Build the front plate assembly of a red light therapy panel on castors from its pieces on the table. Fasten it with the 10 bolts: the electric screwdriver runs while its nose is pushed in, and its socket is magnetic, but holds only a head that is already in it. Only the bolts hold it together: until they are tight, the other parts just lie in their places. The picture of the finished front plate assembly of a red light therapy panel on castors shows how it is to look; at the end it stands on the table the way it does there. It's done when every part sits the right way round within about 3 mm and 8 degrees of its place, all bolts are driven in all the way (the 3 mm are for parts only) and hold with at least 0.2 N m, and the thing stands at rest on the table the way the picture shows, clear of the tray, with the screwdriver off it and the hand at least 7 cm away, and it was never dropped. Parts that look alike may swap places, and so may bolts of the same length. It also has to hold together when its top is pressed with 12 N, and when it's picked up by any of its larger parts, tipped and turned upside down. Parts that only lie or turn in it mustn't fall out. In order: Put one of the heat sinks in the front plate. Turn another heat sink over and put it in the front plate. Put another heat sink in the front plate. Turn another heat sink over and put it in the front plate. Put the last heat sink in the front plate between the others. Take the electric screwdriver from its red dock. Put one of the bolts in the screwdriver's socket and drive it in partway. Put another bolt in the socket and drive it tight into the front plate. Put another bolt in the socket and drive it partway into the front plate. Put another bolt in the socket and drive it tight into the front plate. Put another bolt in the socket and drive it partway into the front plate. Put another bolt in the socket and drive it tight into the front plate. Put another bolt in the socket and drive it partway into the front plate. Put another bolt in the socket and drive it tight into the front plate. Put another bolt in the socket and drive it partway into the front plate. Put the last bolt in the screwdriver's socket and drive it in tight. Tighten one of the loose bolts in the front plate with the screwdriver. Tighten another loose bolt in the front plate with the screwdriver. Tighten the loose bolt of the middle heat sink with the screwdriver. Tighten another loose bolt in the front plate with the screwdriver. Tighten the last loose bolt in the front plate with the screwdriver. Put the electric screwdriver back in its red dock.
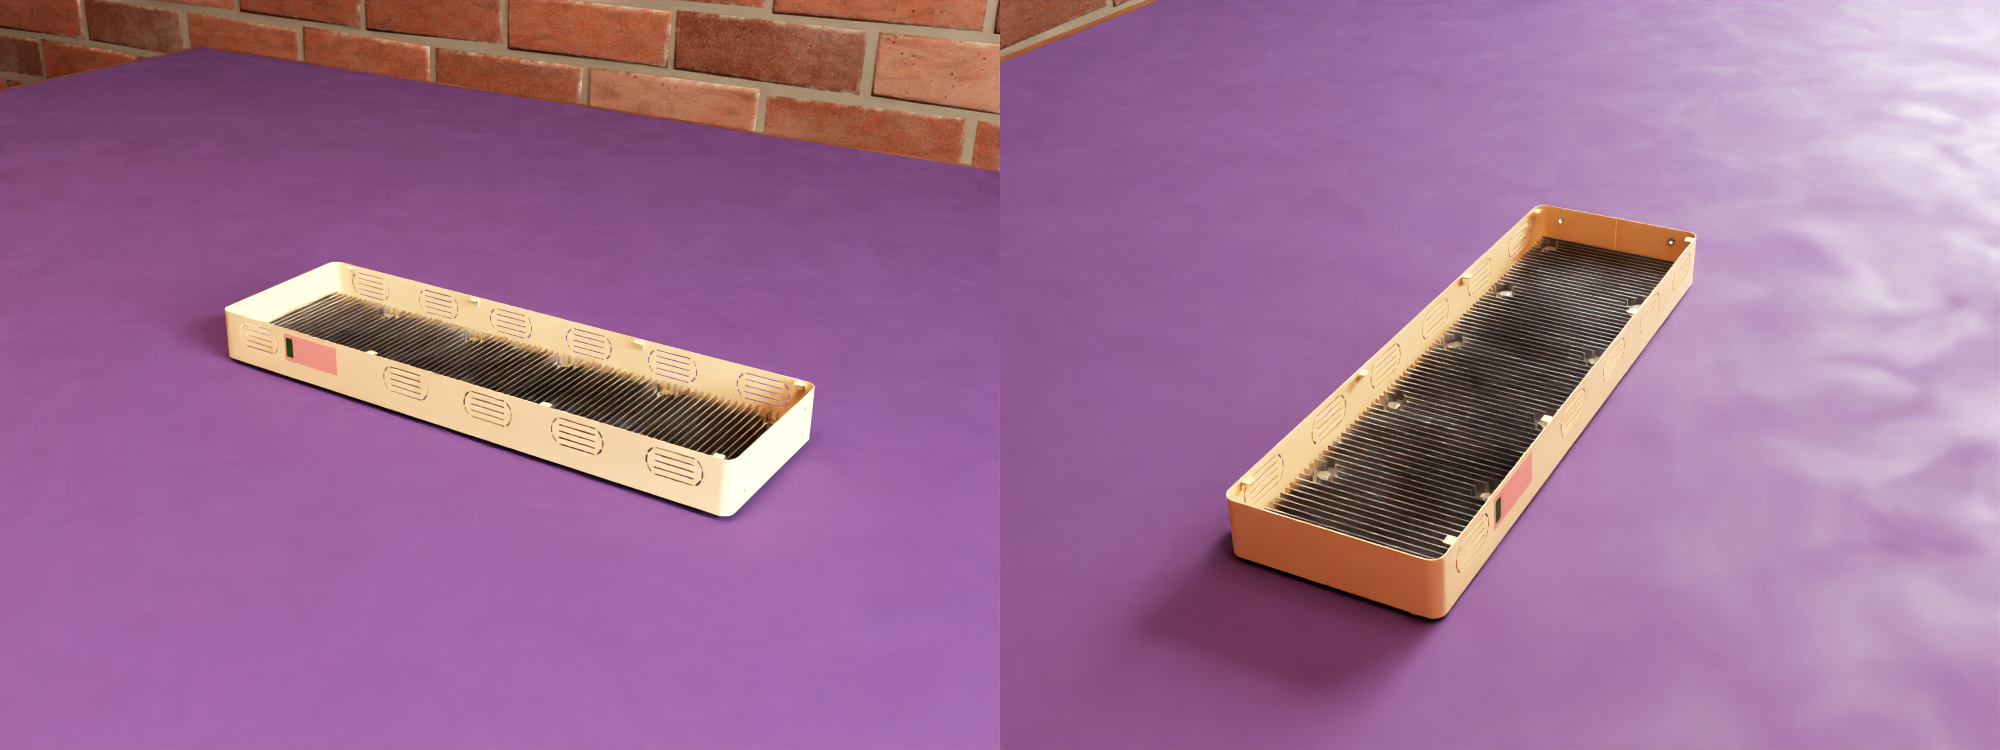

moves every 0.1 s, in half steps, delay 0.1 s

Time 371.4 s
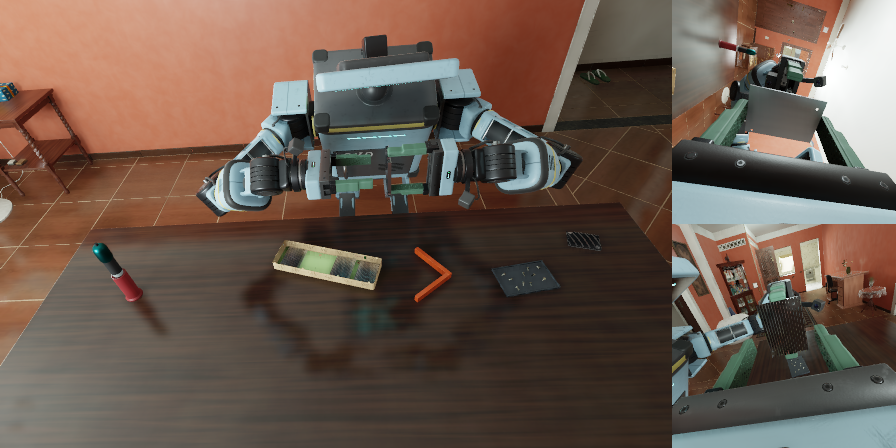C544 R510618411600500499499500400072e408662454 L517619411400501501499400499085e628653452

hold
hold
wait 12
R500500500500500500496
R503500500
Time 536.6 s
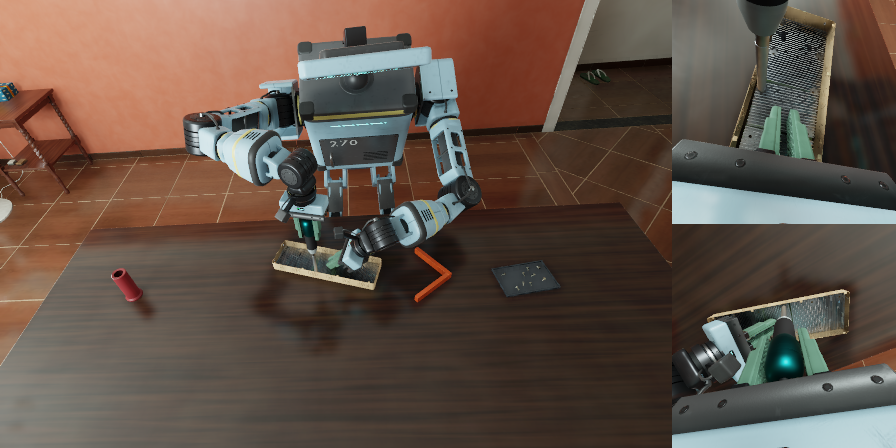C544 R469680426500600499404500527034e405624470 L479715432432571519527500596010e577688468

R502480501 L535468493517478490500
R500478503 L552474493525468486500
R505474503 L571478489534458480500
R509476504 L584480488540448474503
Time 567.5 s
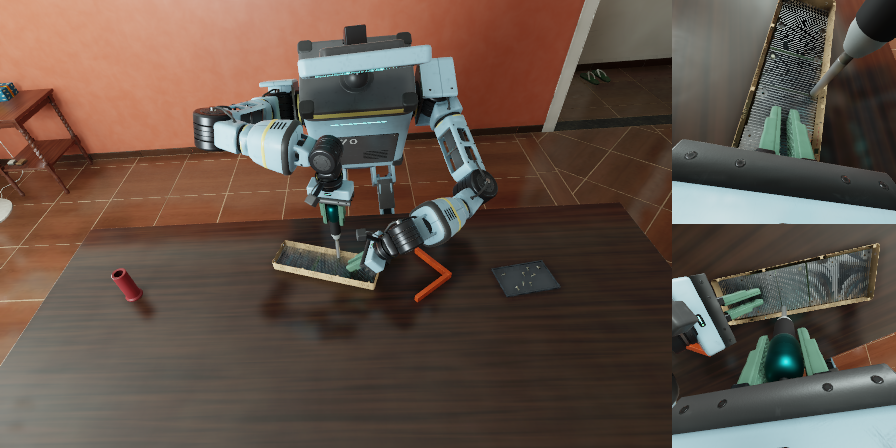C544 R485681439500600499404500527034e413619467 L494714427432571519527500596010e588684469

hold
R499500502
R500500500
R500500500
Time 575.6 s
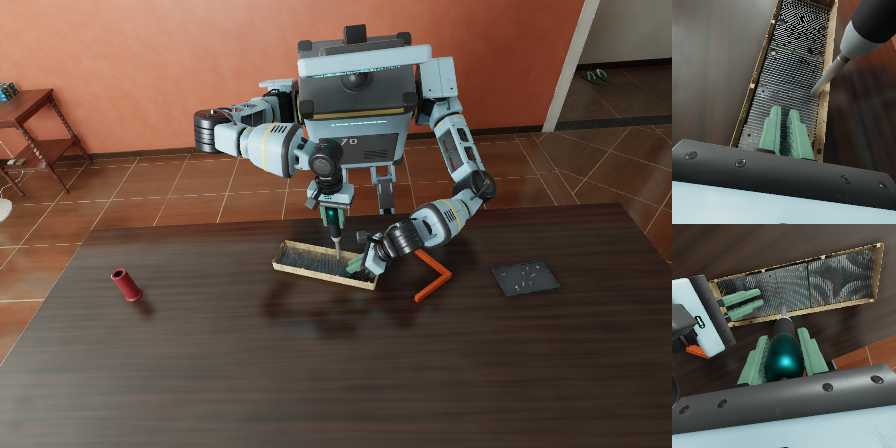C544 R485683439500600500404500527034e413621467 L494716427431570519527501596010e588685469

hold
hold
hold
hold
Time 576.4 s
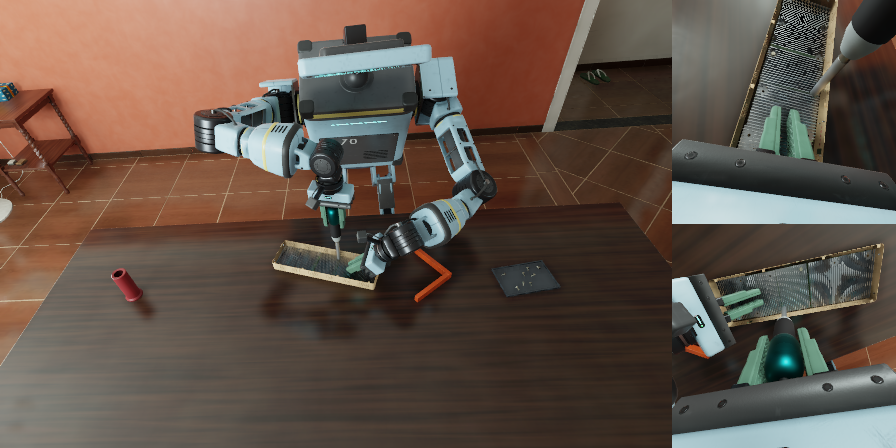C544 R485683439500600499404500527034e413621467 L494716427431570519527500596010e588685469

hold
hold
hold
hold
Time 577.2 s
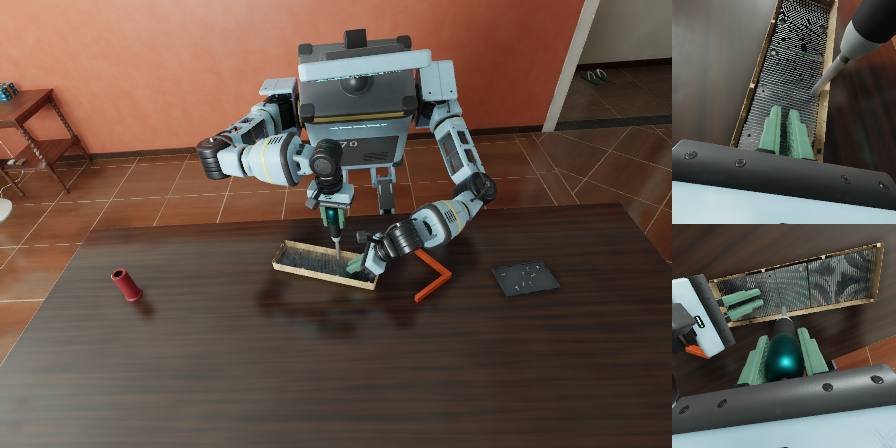C544 R485683439500600499404501527034e412638463 L494716427431570519527500596010e588687469

R498494499
R498492499
R500490500
hold
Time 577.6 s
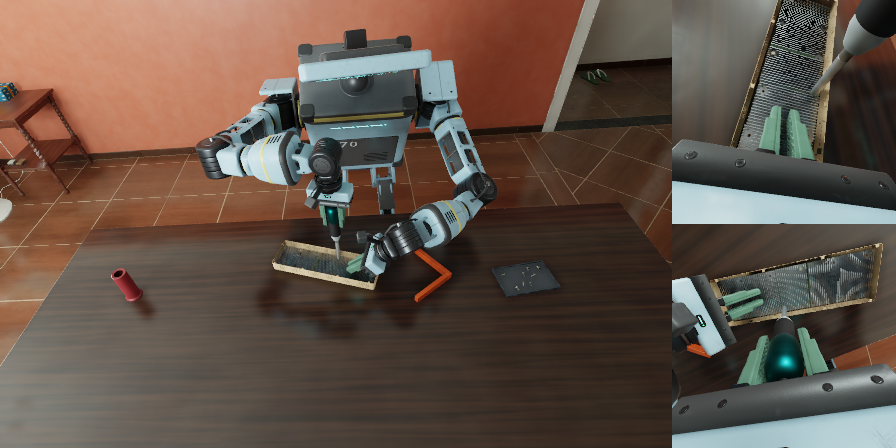C544 R485682439501600500404501527034e412637463 L494716427431570519527500596009e588687469

hold
hold
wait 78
R500496497 L503504500
R500492497 L503496500
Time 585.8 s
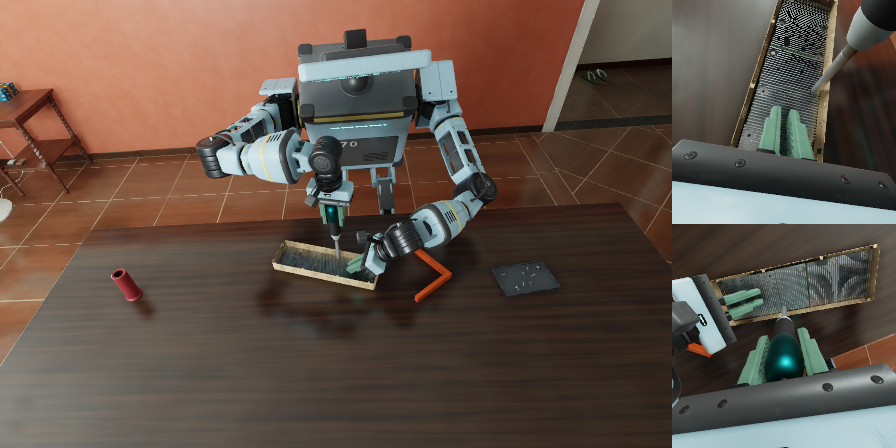C544 R485681439500600499404500527034e412637463 L494716427431570519527500596010e588687469

R500486500 L508484499498502496500
R502482501 L518470498495504497500
R502478501 L537464497489508495500
R500476500 L558468494485512494500
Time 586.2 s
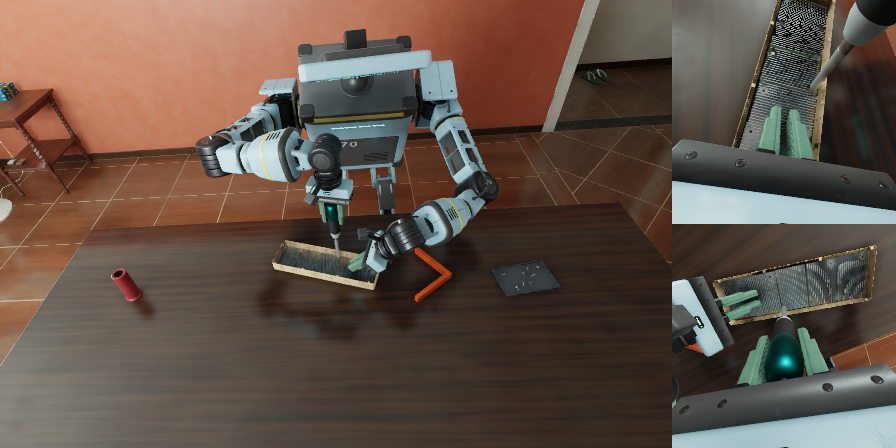C544 R485679439500600499404500527034e412636463 L496712427433572519528501596010e590684468

R500474500 L579476489480516491500
R500474500 L591484489475520487500
R502474501 L597486490473522486500
R503474502 L602486491475522487503
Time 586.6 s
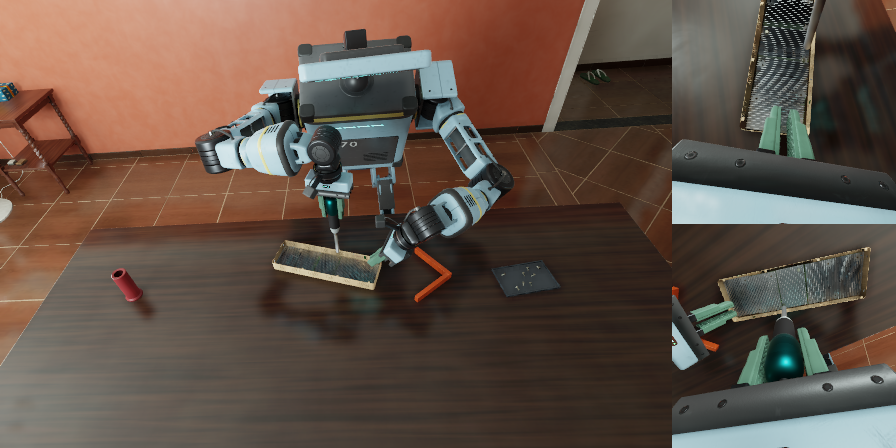C544 R485673439500600499404500527034e413633464 L512707425440579514540513591010e600679469

R509474501 L600486490476522485503
R516476502 L599486489477524484503
R525478506 L597486488477526484496
R533478506e528470498 L599488489477524484500
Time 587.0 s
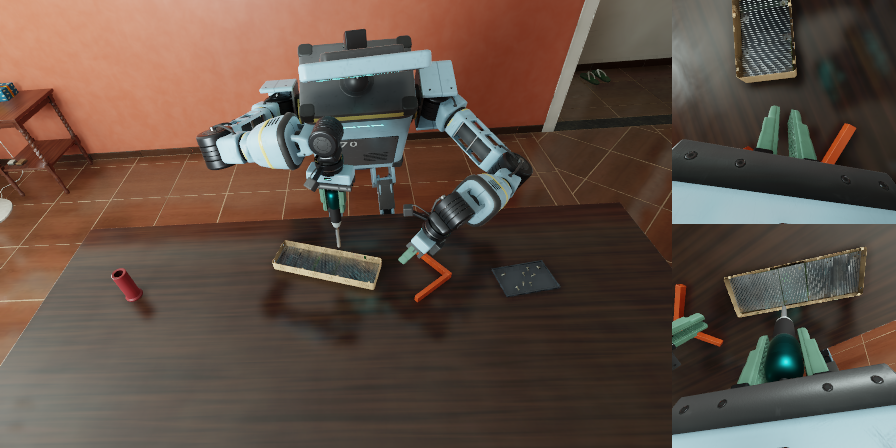C544 R487668439500600499404500527034e415630463 L534704423451587508557525579013e612673473

R535478505e530458502 L600490487478524482500
R537478507 L600494483481526482500
R539480508 L597504478483526483500
R538478505 L596508475482526480500
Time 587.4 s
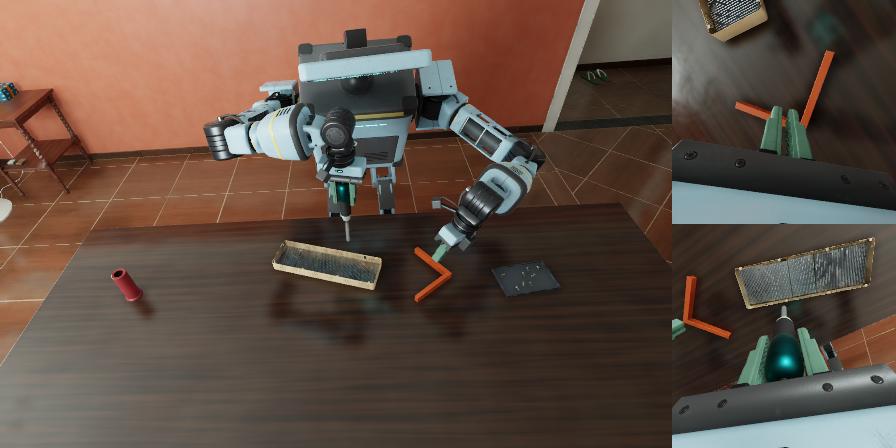C544 R495664441500600500404500527034e422624463 L556702420463593501574528561007e622668479

R538478505 L595514479482526480500
R539480508 L599516482485526480500
R540480509 L599516482488528479500
R539478508 L599512477486528478500
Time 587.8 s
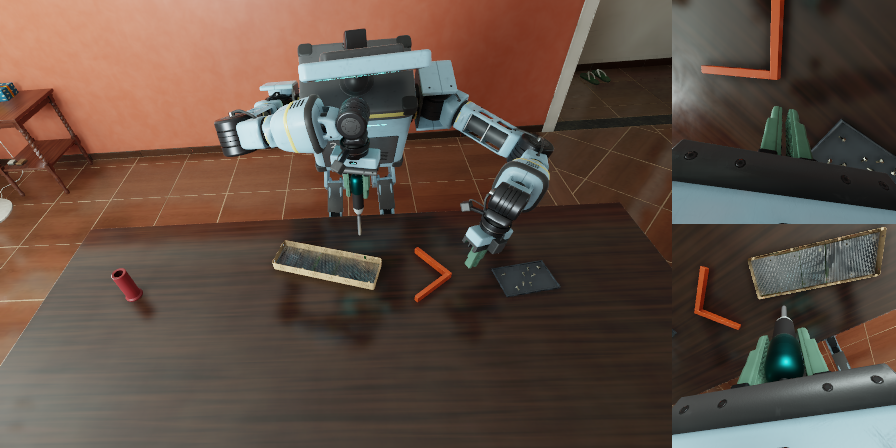C544 R503659442500600500404500527034e430621462 L577704415477597495588523542007e628666484

R537478507 L601514478486528478500
R540480506 L599516482488528479500
R540478506 L596518482489526480500
R536478508 L586518482489522480500
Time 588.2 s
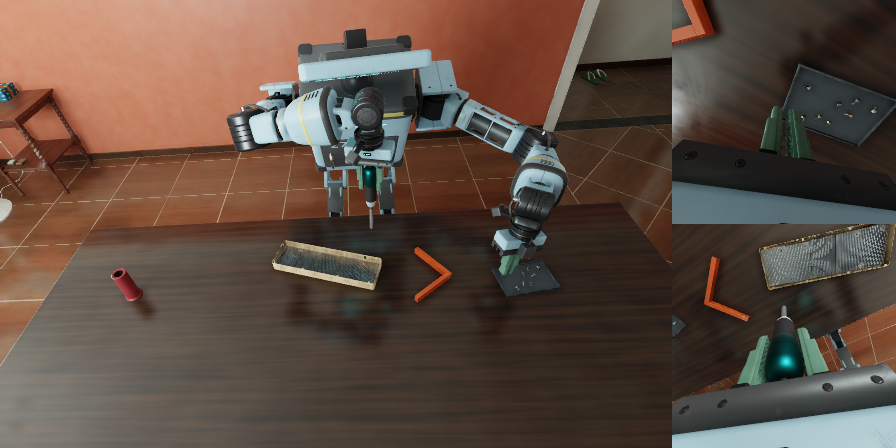C544 R512655444500600500404500527034e439618462 L599708410491599489597511520007e632664488

R531480508 L566520486492518484500
R528484505 L545520488494512491500
R520488502 L525518493496506495500
R512492501 L510514497
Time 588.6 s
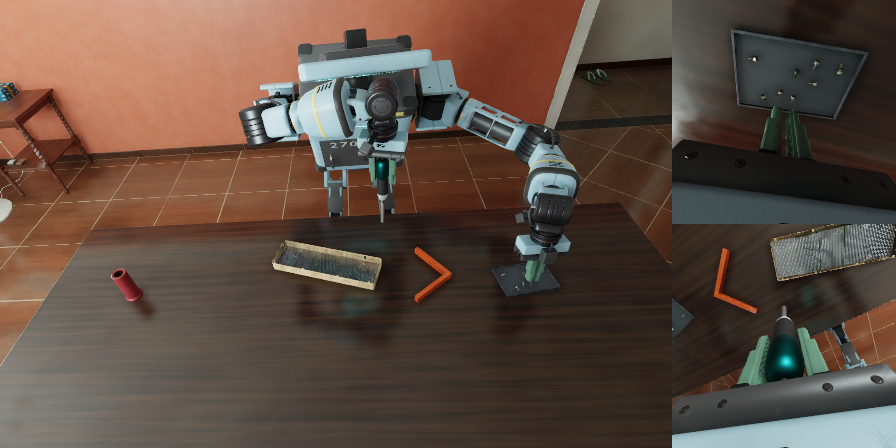C544 R519651445500600500404500527034e447616463 L615712407499599484600502505007e634663490

R504496501
hold
L497500500
hold
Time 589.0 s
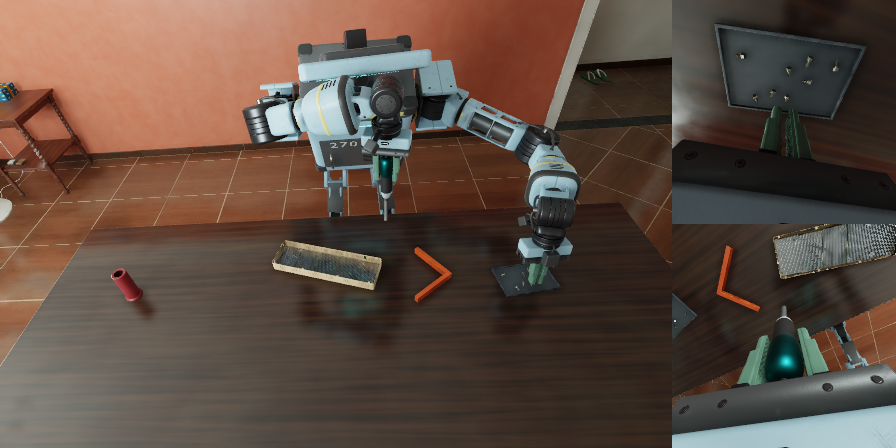C544 R521650445500600499404500527034e448615464 L616714406500599483600501505007e634664491

hold
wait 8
L501506498500502500500
L503514500500504500500
L501518498501504498500
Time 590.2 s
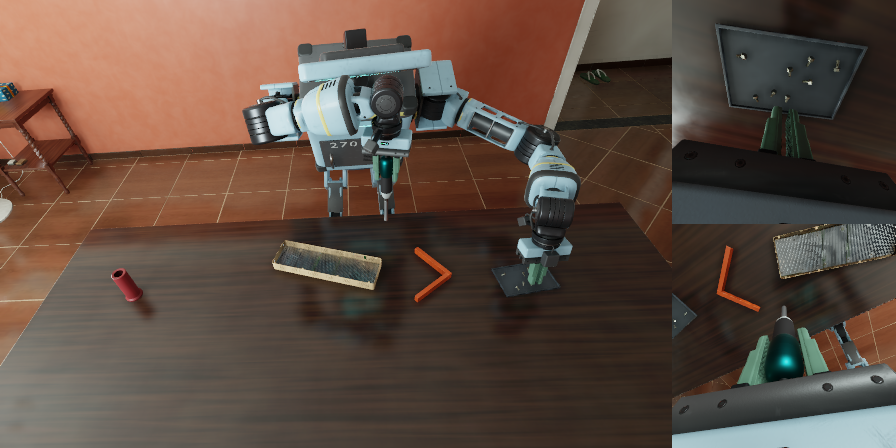C544 R521650445500600499404500527034e448615463 L616714406500599483600501504007e634664491

L500518500
L499516502
L499514502
L500510500
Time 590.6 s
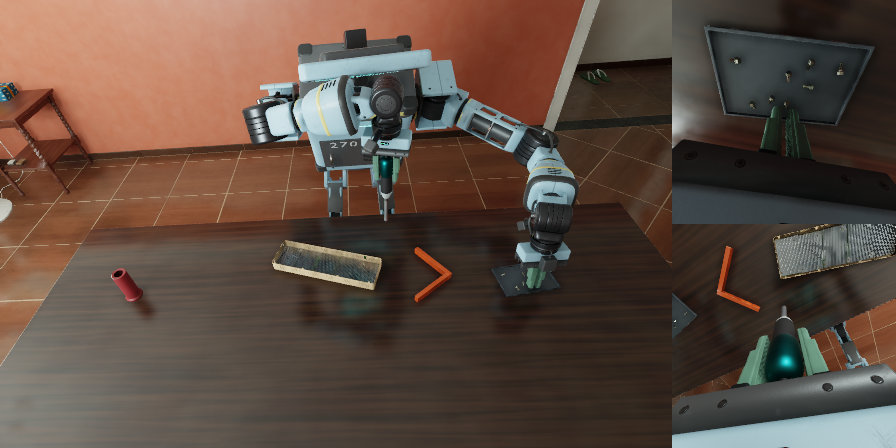C544 R521650445500600499404500527034e448615463 L616718406500599483600500502007e634666490

L500508500
hold
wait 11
L500502500500500500493
hold
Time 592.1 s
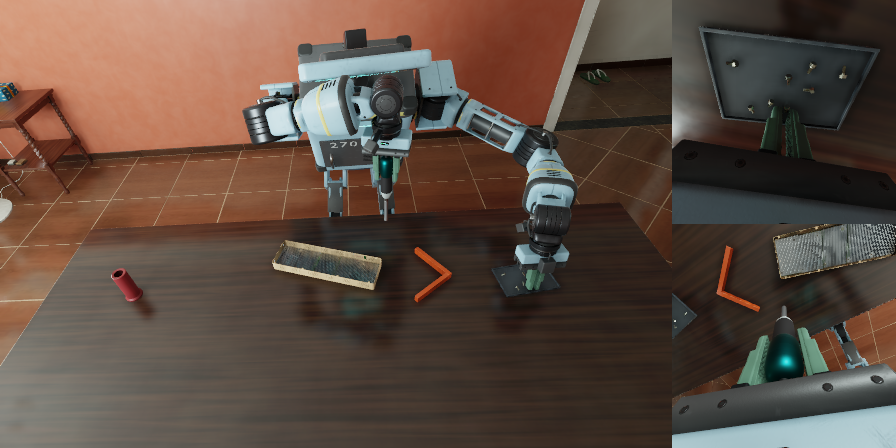C544 R521650445500600499404500527034e448615463 L616720406500599483600500502007e634666491

hold
hold
hold
hold
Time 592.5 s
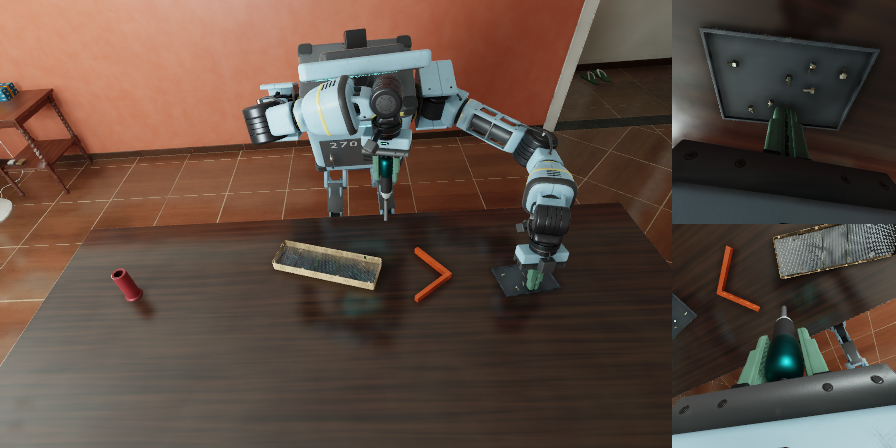C544 R521650445500600499404500527034e448615463 L616720406500599483600500502002e634666491

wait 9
L503498500
L503492500
R500500500 L493482503500498503500
L480474508503494507500
R497502500 L461474517507486515500
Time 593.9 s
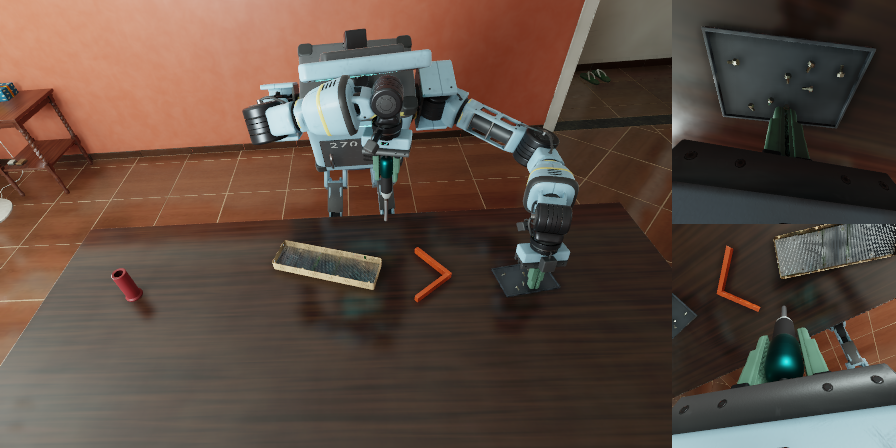C544 R521651445500600499404500527034e448615463 L616718406500599484600501503002e634666491

R500504500 L440480526513478524500
R500504500 L421486532517470532500
R500504500 L403492537519464538500
R500504500 L397494542524464539500e499510502
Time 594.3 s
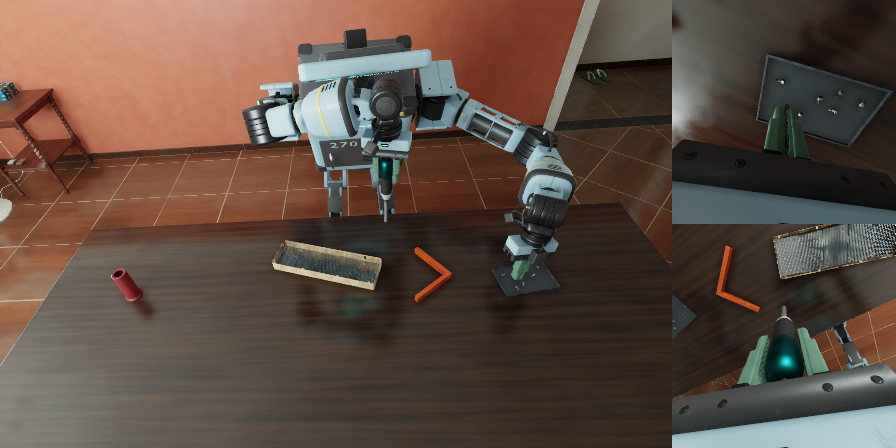C544 R521652445500600499404500527034e448616463 L603713412486599491597516520002e634666490

R500504500 L397492542527464538500
R500504500 L399488539529464538500
R499502502 L396488539532464538500
R500502503 L395488541536466535500
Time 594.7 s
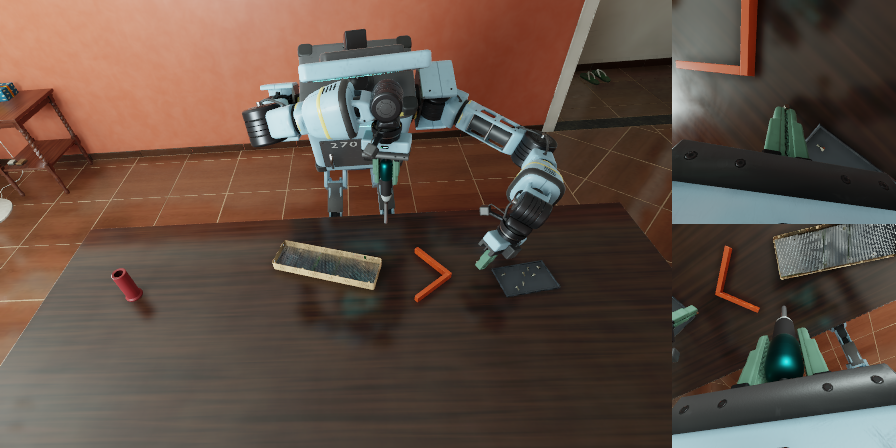C544 R521653445500600499404500527034e448617463 L580711421459591502579534550002e633669491

R502504501 L393486544539468535500
R500504500 L396486544540470533500
R499504502 L399488546541472532500
R499504502 L402486546545474530500
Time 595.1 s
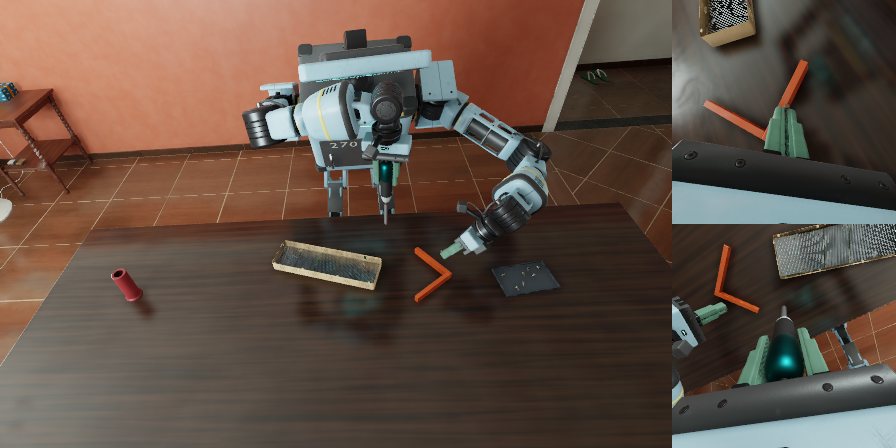C544 R521654445500600499404500527034e448617463 L557708430436576513554533577002e630675490

R502504501 L404484542546478528500e482528495
L409486539543482526500
R500504500 L415488533538484522500
R500504500 L427492527527486517500
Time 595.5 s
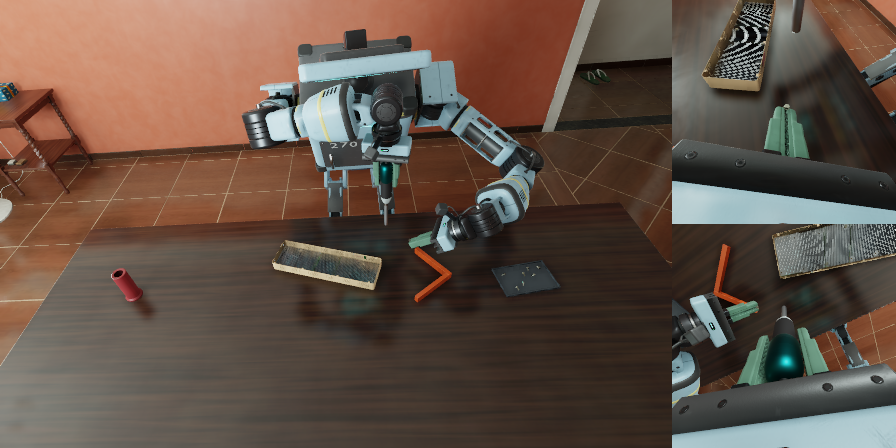C544 R521655445500600499404500527034e447618462 L536705440419554523534512593002e626682489

R500504500 L443494518516492512500
R500502500 L459496513510496507500
L475498507
R500500500 L488502504
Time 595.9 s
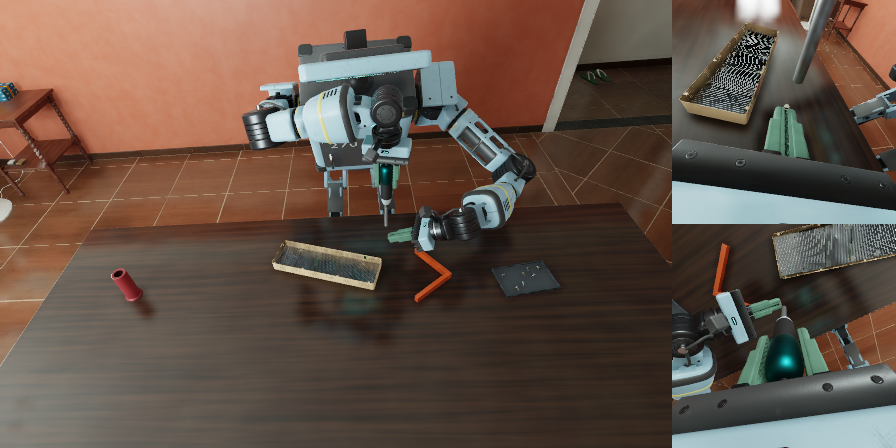C544 R521656445500600499404500527034e447618462 L523704444413543524527500596002e622687488

hold
hold
hold
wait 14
R498502499499504502500
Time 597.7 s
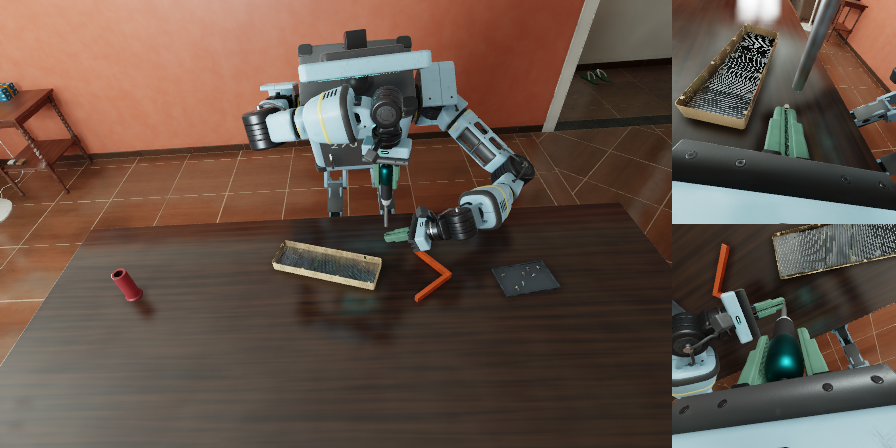C544 R521657445500600499404500527034e447618462 L521704445413542524527500596002e621687488

R496512495499518502500
R496520495500532500500
R498524496501538498500
R500520500500538500500e497498500
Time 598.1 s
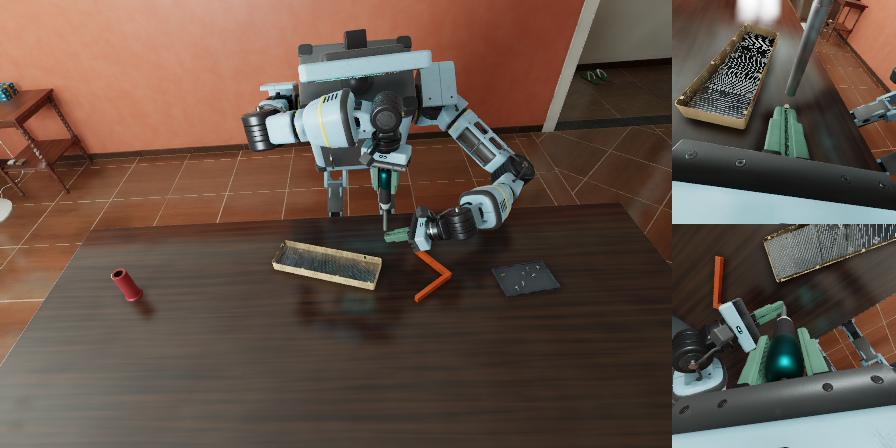C544 R520660444500600499410500543034e447619462 L521704445413542524527500596002e621687488

R500514503502538501500
R500508503500532500500 L502498501
R500506500500518500500
R500502500500500500500
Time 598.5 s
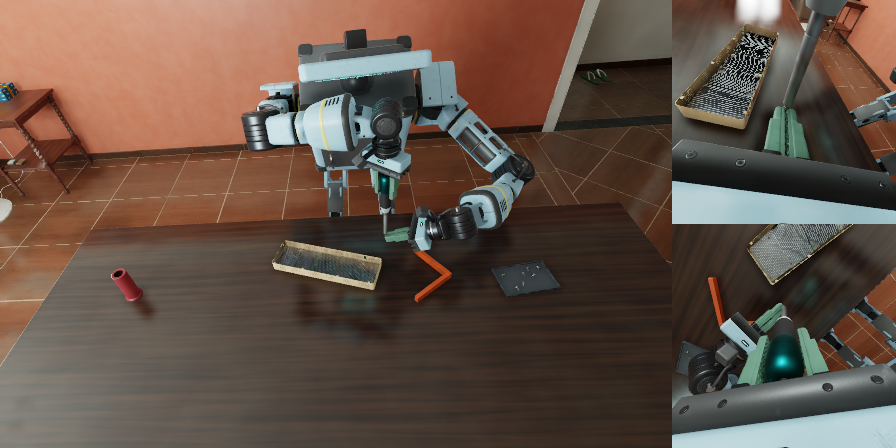C544 R520663445499600500423500564034e446619462 L521704445413542524527500596002e621687488

R502502501500482500500
R502500501500464500500
R500500500500446500500
R498502499500432500500
